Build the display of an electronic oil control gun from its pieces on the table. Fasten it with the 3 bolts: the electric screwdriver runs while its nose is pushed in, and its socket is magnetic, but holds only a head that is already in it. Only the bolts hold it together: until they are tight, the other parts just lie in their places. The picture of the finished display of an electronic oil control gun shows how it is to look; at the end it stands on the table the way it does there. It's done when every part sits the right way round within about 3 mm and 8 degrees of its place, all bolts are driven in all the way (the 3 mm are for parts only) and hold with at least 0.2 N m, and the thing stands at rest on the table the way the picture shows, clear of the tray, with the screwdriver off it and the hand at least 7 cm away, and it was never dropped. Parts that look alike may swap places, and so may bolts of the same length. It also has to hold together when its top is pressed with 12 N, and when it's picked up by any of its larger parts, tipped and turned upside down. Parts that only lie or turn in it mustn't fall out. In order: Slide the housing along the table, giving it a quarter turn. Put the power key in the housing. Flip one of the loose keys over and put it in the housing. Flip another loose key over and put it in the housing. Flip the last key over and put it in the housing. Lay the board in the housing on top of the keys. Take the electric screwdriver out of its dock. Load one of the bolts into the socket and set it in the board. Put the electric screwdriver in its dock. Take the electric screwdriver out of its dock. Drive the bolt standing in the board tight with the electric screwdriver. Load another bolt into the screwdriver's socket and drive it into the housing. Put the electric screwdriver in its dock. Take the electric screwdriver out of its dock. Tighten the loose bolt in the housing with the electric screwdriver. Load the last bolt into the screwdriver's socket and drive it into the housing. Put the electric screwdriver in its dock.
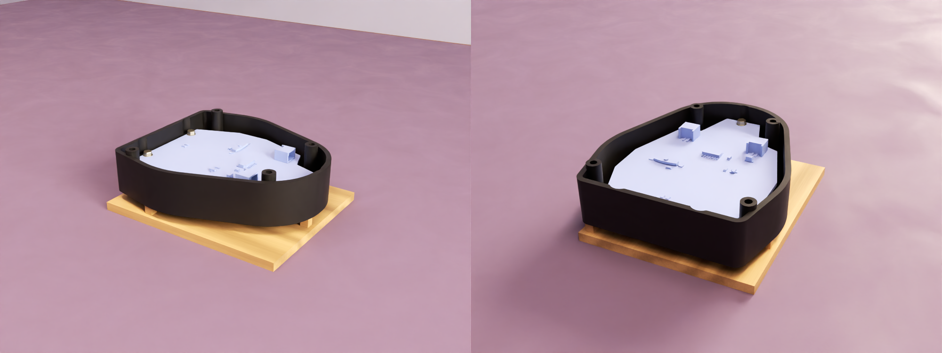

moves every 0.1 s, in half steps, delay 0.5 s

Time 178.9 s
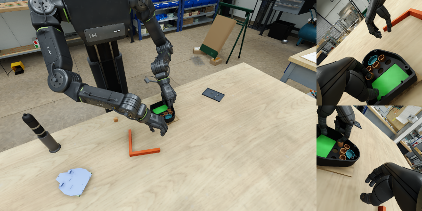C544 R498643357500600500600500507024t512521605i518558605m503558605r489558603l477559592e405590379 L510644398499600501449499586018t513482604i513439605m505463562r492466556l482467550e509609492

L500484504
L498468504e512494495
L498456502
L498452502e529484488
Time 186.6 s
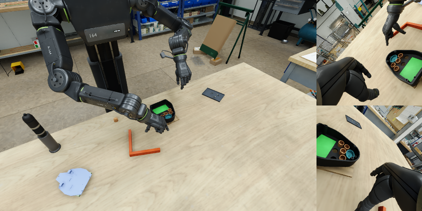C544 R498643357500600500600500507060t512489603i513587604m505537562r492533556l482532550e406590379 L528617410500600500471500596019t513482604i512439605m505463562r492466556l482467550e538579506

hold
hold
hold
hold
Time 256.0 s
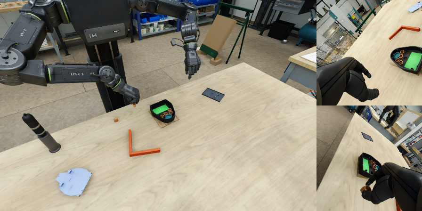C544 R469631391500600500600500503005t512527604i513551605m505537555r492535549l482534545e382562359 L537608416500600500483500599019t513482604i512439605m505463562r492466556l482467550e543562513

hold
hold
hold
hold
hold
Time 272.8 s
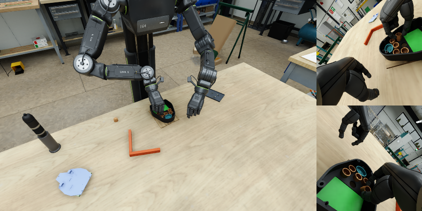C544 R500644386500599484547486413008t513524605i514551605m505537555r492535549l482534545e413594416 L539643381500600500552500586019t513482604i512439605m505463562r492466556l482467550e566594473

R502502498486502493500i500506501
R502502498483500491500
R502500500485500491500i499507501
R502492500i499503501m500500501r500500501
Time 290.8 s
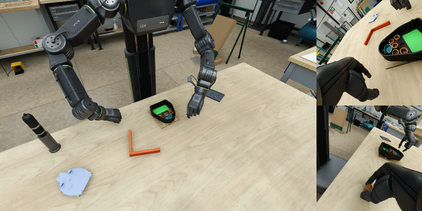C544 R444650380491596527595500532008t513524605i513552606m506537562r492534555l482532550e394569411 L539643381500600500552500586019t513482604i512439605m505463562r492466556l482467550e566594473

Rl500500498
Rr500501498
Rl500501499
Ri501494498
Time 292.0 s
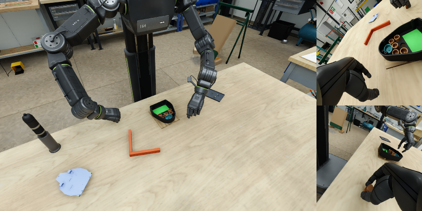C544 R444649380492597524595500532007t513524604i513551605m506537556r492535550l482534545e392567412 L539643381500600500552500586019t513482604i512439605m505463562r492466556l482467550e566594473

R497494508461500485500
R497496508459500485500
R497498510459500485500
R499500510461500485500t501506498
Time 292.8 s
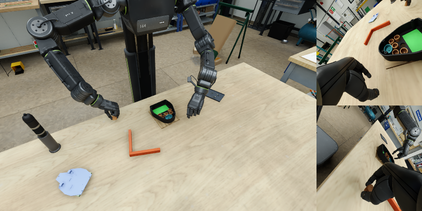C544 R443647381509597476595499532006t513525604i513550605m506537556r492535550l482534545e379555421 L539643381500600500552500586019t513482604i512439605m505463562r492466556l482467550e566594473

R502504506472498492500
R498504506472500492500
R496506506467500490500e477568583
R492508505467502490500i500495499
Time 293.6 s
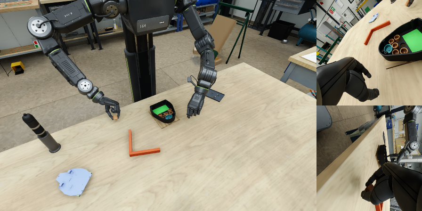C544 R444648381521577440594499533001t513528603i514547604m506537556r492535550l482534545e374561433 L539643381500600500552500586019t513482604i512439605m505463562r492466556l482467550e566594473

Rt500501500
hold
Rt500501500
hold
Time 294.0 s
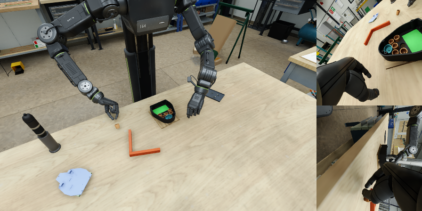C544 R443650381524568431595500532000t513530603i514545604m506537556r492535550l482534545e373570444 L539643381500600500552500586019t513482604i512439605m505463562r492466556l482467550e566594473

Rt499497502i499505502m500498504r500498504l500498503
hold
Rt499494501i499507501
Rt500490500i500510500m500500502r500500502l500500502
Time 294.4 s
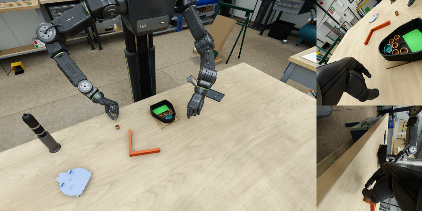C544 R443649381523570432595499532000t513532603i514545604m506537556r492535550l482534545e372568441 L539643381500600500552500585019t513482604i512439605m505463562r492466556l482467550e566594473

Rt500488500i500512500
hold
Rm500501501r499501501l500501501
Rm500501502
hold
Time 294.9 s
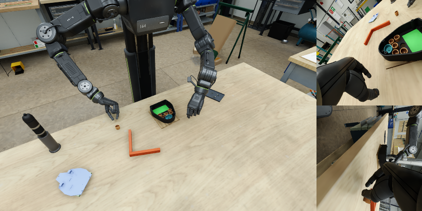C544 R443649381523570432595499532004t513527605i513551605m506535560r492533554l482532548e372568441 L539643381500600500552500586019t513482604i512439605m505463562r492466556l482467550e566594473

hold
R500496502502500500500
R500486500506500502500
R502478498510500505500
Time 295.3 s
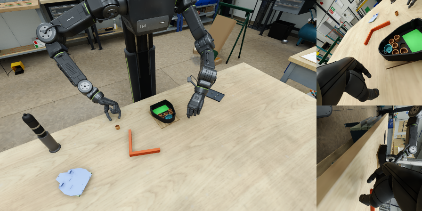C544 R443649381523570432595499532020t513516605i513562606m506536562r491534555l482533550e372568441 L539643381500600500552500586019t513482604i512439605m505463562r492466556l482467550e566594473

R506478494520498507500e507450446
R508484493531498510500
R507486488537500512500
R501486486539500515500
R499486486539500515500
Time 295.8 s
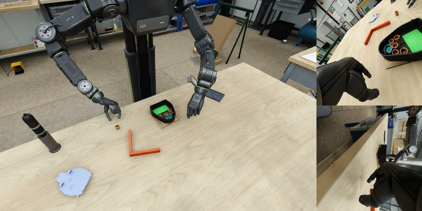C544 R443648381523571434595499532021t513516605i513562606m506536563r491534555l482533550e372564439 L539643381500600500552500586019t513482604i512439605m505463562r492466556l482467550e566594473

R499488488541500515500
R501490488541502515500
R503492486541502517500
R505492484541500517500
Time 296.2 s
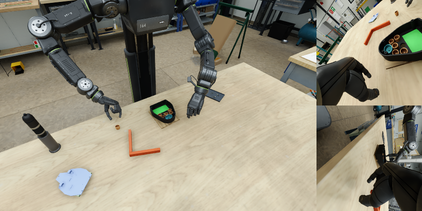C544 R445646380519584448595499533021t513516605i513562606m506536563r491534555l482533550e376555426 L539643381500600500552500586019t513482604i512439605m505463562r492466556l482467550e566594473

R507492484541500515500e529552482
R507490486541500515500
R507492488539502515500
R507492486539500515500
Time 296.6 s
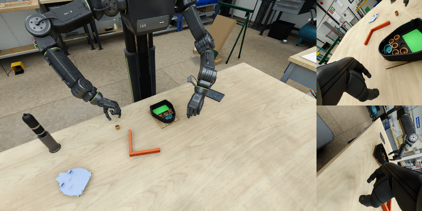C544 R444644378511595471595499533021t513516605i513562606m506536563r491534555l482533550e379557422 L539643381500600500552500586019t513482604i512439605m505463562r492466556l482467550e566594473

R507492488539500515500
R507492488539500515500e559532460
R507494488537500512500
R505494492525500510500
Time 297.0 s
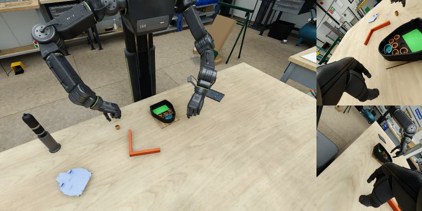C544 R445644375502600496595499533021t513516605i513562606m506536563r491534555l482533550e384566418 L539643381500600500552500585019t513482604i512439605m505463562r492466556l482467550e566594473

hold
hold
hold
hold
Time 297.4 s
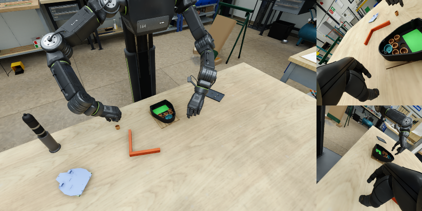C544 R446642374494598520595499532021t513516605i513562606m506536563r491534555l482533550e394572412 L539643381500600500552500586019t513482604i512439605m505463562r492466556l482467550e566594473

hold
hold
R502498502
hold
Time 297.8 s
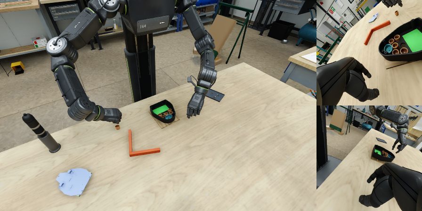C544 R446642373491595529595500532021t513516605i513562606m506536563r491534555l482533550e397573411 L539643381500600500552500585019t513482604i512439605m505463562r492466556l482467550e566594473

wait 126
R500494502
R500478502e494480494
R502462502
R502452504e487460491
R502456504
R500470502
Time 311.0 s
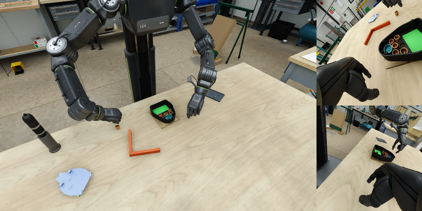C544 R446642373491595528595500532021t513516605i513562606m506536563r491534555l482533550e397573411 L539643381500600500552500586019t513482604i512439605m505463562r492466556l482467550e566594473

hold
hold
hold
R502498504
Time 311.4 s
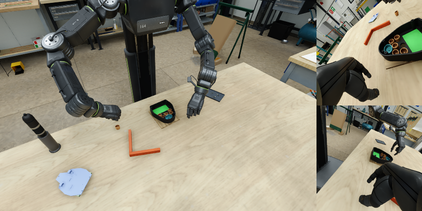C544 R446635373490596528595500532021t513516605i513562606m506536563r491534555l482533550e394566410 L539643381500600500552500586019t513482604i512439605m505463562r492466556l482467550e566594473

hold
hold
hold
hold
R500500504500502502500
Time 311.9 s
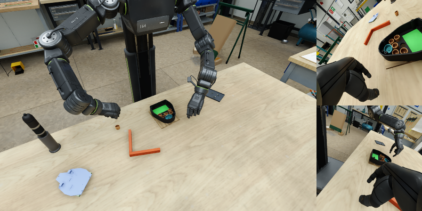C544 R446633373490595528595500532021t513516605i513562606m506536563r491534555l482533550e394566410 L539643381500600500552500586019t513482604i512439605m505463562r492466556l482467550e566594473

R497502508501506508500
R495506514503514516500e493504508
R491510519502524526500e487510513
R488512523502536534500e483512521
R484512523497546540500e478512527
R483508519493556544500e474512532
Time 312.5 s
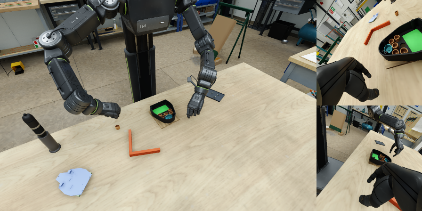C544 R446634373489595529595501531021t513516605i513562606m506536563r491534555l482533550e393566410 L539643381500600500552500586019t513482604i512439605m505463562r492466556l482467550e566594473

R483502511487566543500e470510536
R484492501479574541500e467506538
R487480491470582534500e467500540
R491468483462584524500e467494540
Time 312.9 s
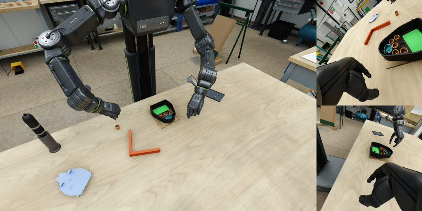C544 R443636377477592533597520512021t513516605i513562606m506536563r491534555l482533550e390567413 L539642381500600500552500586019t513482604i512439605m505463562r492466556l482467550e566594473

R496456476457584513500e467490538
R504446472454580503500e470488534
R510436471454572493500e474486528
R516430471455562485500
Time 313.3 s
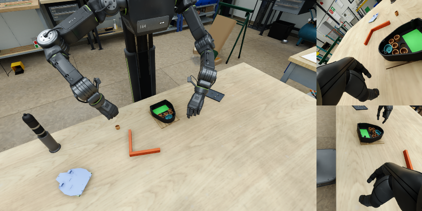C544 R440635377470588535585542468021t513516605i513562606m506536563r491534555l482533550e384568420 L539643381500600500552500586019t513482604i512439605m505463562r492466556l482467550e566594473

R518430477459552479500e483484521
R519438483465540478500e485484517
R519450489473528480500e489486511
R512464495483518487500
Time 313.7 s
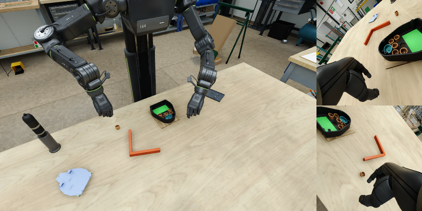C544 R440627372481595523555530422021t513516605i513562606m506536563r491534555l482533550e378565426 L539643381500600500552500585019t513482604i512439605m505463562r492466556l482467550e566594473

R508480499490510493500e498496502
hold
hold
hold
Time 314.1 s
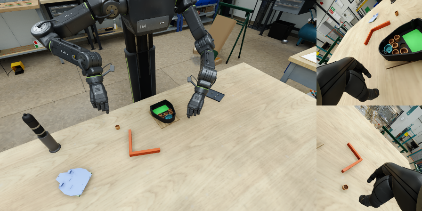C544 R444616367497600504533505406021t513516605i513562606m506536563r491534555l482533550e375562430 L539643381500600500552500586019t513482604i512439605m505463562r492466556l482467550e566594473

hold
hold
hold
Rt500501500
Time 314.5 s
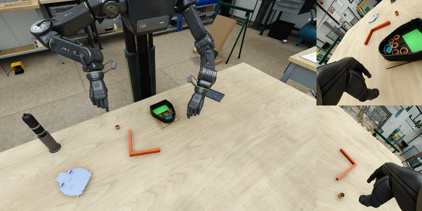C544 R445613366500600500529500404021t513516605i513562606m506536563r491534555l482533550e375562430 L539643381500600500552500586019t513482604i512439605m505463562r492466556l482467550e566594473

R500510504
R500530504
R498556504
R498580504500500498500
R500584506
R502574506
R502550506
R502524504
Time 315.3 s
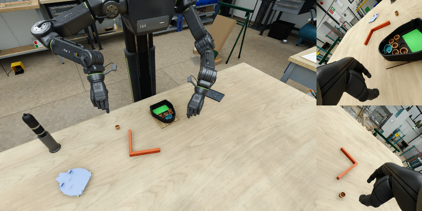C544 R445618366500600500529500404020t513517605i513562606m506536563r491534555l482533550e376564431 L539643381500600500552500586019t513482604i512439605m505463562r492466556l482467550e566594473

hold
hold
hold
hold
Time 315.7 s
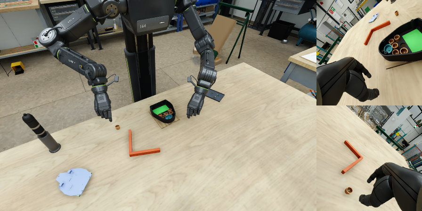C544 R445632367501600500529500404020t513517605i513562606m506536563r491534555l482533550e378573433 L539643381500600500552500586019t513482604i512439605m505463562r492466556l482467550e566594473

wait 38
R502502502500498500500
R506514502500496500500
R512528505500492500500
R520544505500490500500
R522552505500488500500
R520548505498490500500
R514540505498492500500
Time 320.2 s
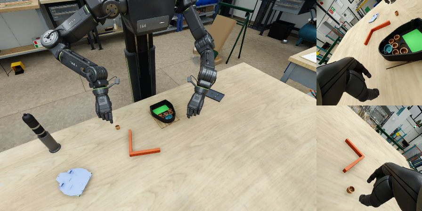C544 R445633367501600500529500404020t513517605i513562606m506536563r491534555l482533550e379574434 L539643381500600500552500586019t513482604i512439605m505463562r492466556l482467550e566594473

R508530505
R504522504
R502512502
hold
